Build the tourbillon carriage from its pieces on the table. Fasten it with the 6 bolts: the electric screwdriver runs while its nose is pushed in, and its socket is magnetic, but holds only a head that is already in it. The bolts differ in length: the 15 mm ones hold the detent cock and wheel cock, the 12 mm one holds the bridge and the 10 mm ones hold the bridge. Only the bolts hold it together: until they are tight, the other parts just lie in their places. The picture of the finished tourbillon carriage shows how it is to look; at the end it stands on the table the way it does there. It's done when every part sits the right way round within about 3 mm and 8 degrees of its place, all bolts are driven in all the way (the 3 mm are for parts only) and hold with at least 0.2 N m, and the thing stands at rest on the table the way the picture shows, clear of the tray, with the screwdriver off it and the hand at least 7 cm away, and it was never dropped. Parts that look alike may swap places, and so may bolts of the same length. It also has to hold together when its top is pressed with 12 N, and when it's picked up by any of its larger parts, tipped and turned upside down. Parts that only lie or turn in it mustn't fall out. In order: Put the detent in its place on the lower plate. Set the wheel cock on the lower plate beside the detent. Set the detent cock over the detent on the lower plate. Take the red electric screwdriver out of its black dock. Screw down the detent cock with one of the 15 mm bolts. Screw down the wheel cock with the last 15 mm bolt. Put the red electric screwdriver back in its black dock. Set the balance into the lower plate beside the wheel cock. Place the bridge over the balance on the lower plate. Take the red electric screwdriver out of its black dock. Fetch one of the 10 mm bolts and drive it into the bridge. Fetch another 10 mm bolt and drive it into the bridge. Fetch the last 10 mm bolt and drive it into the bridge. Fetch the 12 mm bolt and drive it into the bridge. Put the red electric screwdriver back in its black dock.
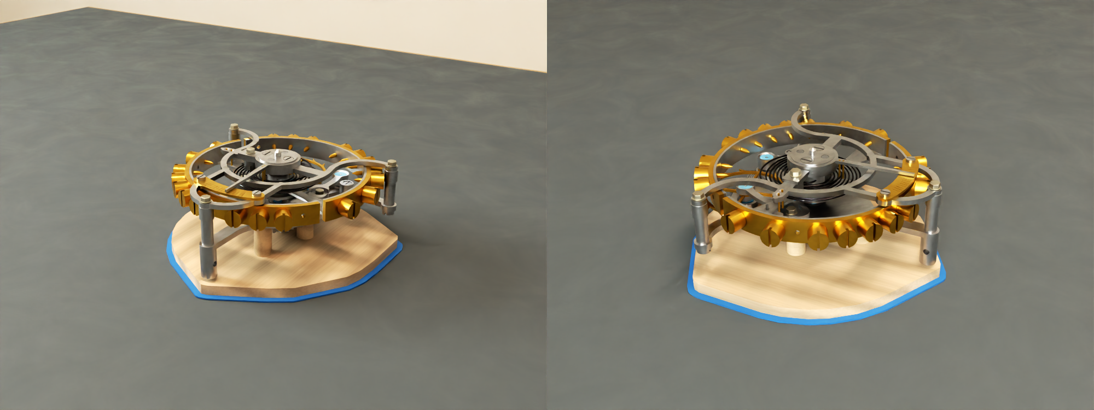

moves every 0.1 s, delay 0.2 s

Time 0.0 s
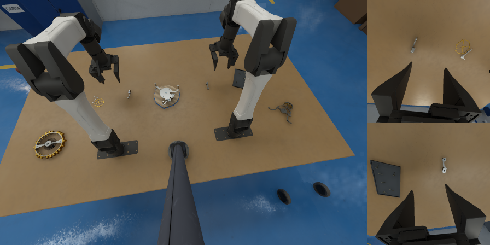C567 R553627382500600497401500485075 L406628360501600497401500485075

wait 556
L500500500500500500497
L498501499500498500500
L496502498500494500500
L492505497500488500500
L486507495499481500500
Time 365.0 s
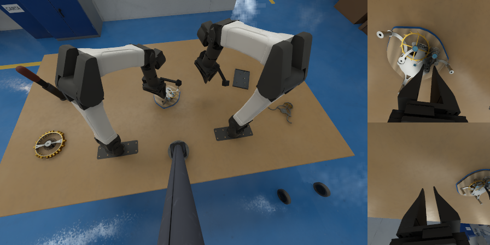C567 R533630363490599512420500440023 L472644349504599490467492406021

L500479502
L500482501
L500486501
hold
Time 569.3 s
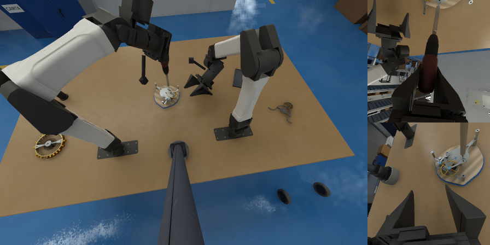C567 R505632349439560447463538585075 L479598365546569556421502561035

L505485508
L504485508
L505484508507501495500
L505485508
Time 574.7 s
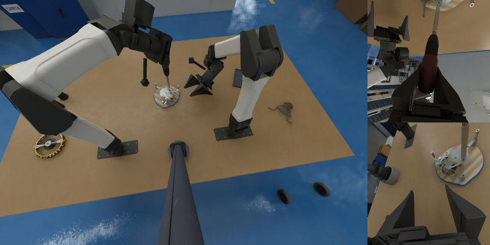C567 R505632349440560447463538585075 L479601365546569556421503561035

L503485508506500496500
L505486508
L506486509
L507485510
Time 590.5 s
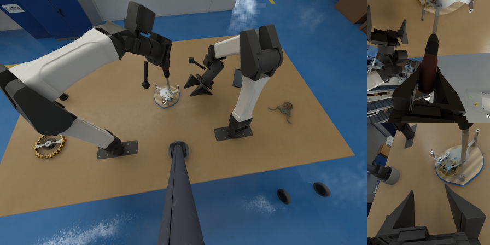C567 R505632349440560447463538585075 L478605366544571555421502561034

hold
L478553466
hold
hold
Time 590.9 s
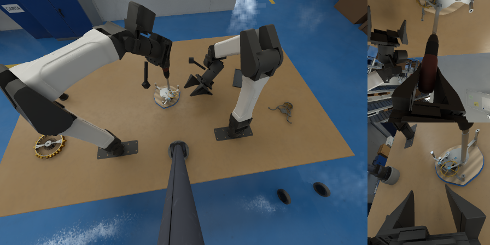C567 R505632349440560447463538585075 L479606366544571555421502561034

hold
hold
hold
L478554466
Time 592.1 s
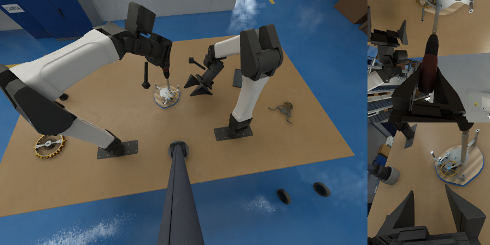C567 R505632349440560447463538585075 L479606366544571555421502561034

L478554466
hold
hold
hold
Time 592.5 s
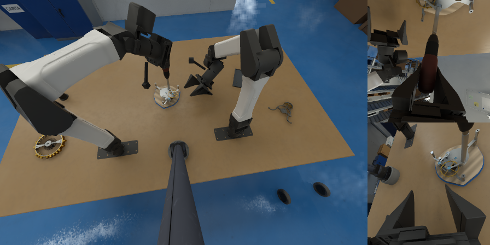C567 R505632349440560447463538585075 L479606366544571555421502561034

hold
hold
hold
hold
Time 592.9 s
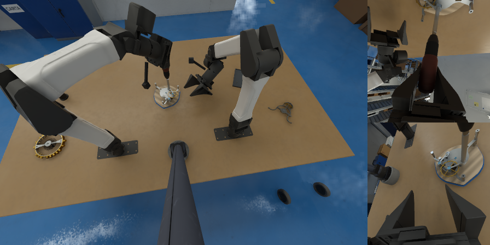C567 R505632349440560447463538585075 L479606366544571555421502561034

hold
L478553466
hold
hold
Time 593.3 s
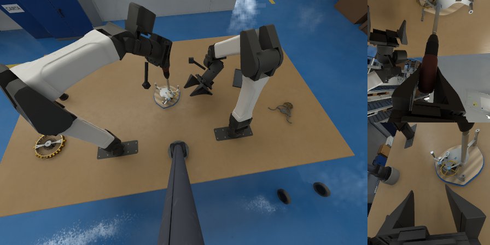C567 R505632349440560447463538585075 L478606366544571556420503560034

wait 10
L481546471480501513500
L488532480486501509500
L494517489492501506500
L497502498498500502500
L501489505504500498500
L507476508508501495500
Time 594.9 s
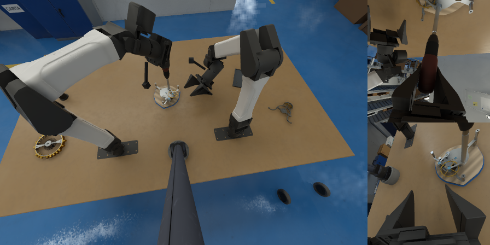C567 R505632349440560447463538585075 L479605366544570556420503560034

L509467511512501493500
L508461515514500492500
L508457516515500491500
L510452516517501490500
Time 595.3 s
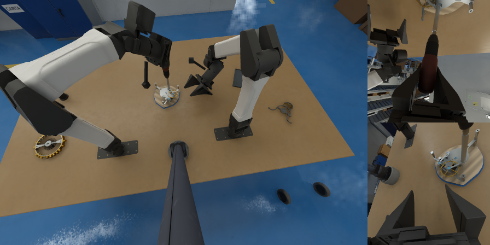C567 R505632349440560447463538585075 L479604366545569556420504560034

L512448517518501489500
L512444518520501488500
L512442519
hold
L511441520520500488500
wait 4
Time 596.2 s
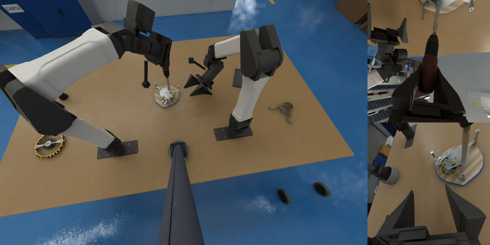C567 R505632349440560447463538585075 L480602367547567558420504560034

hold
L507458512
hold
hold
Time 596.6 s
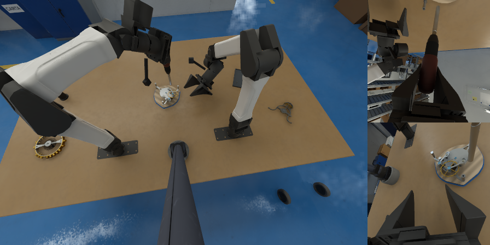C567 R505632349440560447463538585075 L480600368548564560420503560034

hold
hold
hold
hold
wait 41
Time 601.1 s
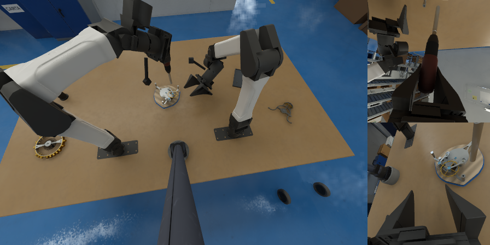C567 R505632349440560447463538585075 L481599368548563561420503560034

hold
hold
hold
hold
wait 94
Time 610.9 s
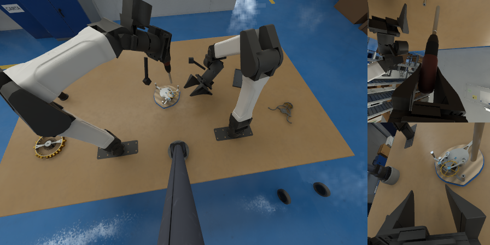C567 R505632349440560447463538585075 L481599368549563561420503560034

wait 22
L506464509
L505461510
L501458512511499494500
L495456515511497494500
L486456523510494495500
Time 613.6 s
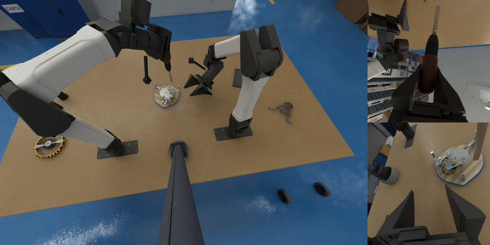C567 R505632349440560447463538585075 L481596369549561562420503560034

L473459533508490496500
L462463540507487497500
L453467543507485497500
L447469542507484498500
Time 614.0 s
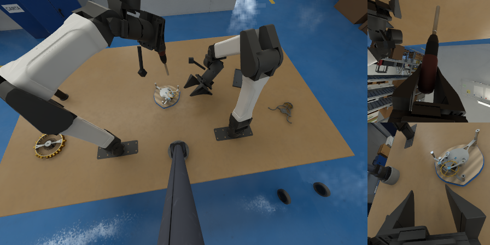C567 R505632349440560447463538585075 L472589377543560568415502552034

L443469540507483498500
L441468537508483498500
L439469534508483498500
L437470530508484499500
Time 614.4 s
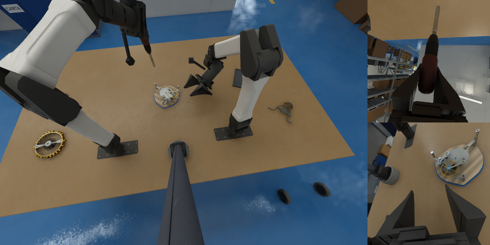C567 R505632349440560447463538585075 L453586388528562574406502534034

L435471526507484499500
L433472523507484500500
L432472521507484500500
L432473518508484500500
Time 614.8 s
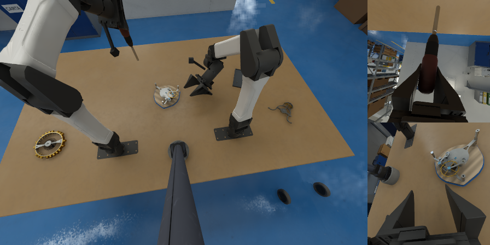C567 R505632349440560447463538585075 L430583395512563577401502514034

L432474514508484500500
L432476510508485501500
L432476505507485501500
L431477501507485501500
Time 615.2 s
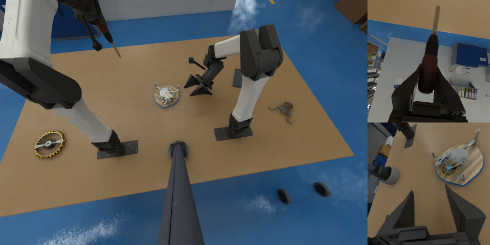C567 R505632349440560447463538585075 L407581398497564577400501495034

L431477497507485501500
L431478494507485502500
L433478491507485503500
L434479487507485503500
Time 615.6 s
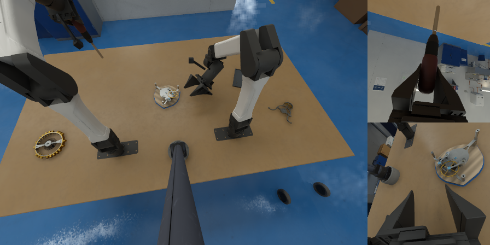C567 R505632349440560447463538585075 L384581396483566573403501476034

L435480482507485503500
L434480478506484503500
L434480475506484504500
L435480473506485504500
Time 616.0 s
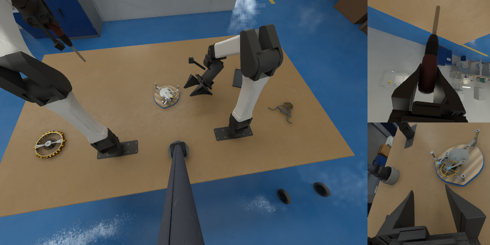C567 R505632349440560447463538585075 L362581389469567567409501458034

L437480468506485504500
L437481464506485505500
L440480461506484506500
L444486460505485505500
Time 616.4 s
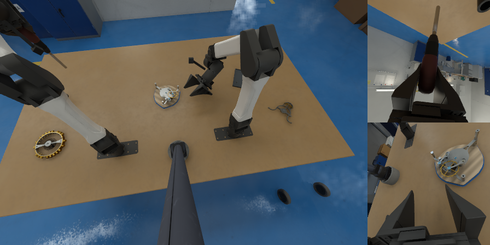C567 R505632349440560447463538585075 L342580377458568560419501442034

L451490463504487505500
L458496470504489505500
L468504480504492504500
L479508489
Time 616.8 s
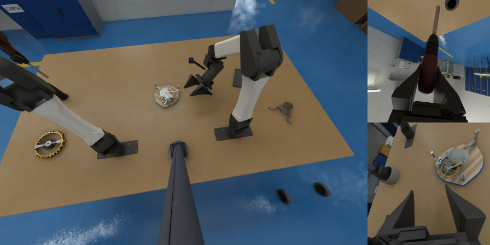C567 R505632349440560447463538585075 L325582363448568552430500429034

L487511497
L493511502
L495510505506500507500
L495509504
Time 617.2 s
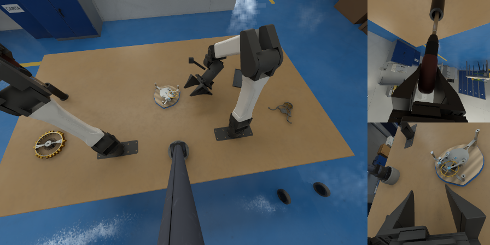C567 R505632349440560447463538585075 L321593360448570548433501426034

L494507505
L493504506
L493497507
L494492507
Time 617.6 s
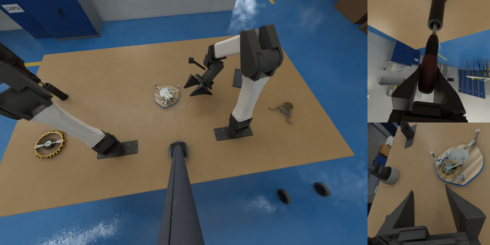C567 R505632349440560447463538585075 L321604359447570548433500426034

L494487506
hold
hold
hold
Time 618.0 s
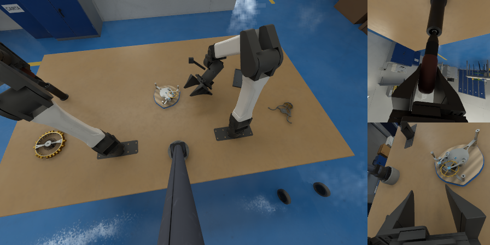C567 R505632349440560447463538585075 L321608359447570548433500426034

L493476507
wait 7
L493477506
L493479505
L493482506
L493485506
L492487506506500508500
L492487506
